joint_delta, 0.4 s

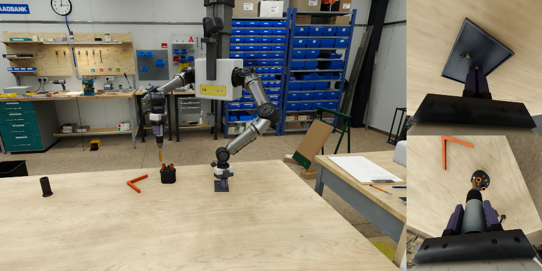R joints 70 11 -68 70 65 -99 -46, 614 -39 310, 1 -1 -100, -99 -16 -1, 37. L joints 58 41 -104 81 -124 56 -72, 491 299 18, 10 12 -99, -78 63 0, 3. Torso joints 463. Base. Camera 1534 801 689, -81 -49 -32, -52 86 -1

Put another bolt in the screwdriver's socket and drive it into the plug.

R501500500499500499499463 L508509502518501511503497
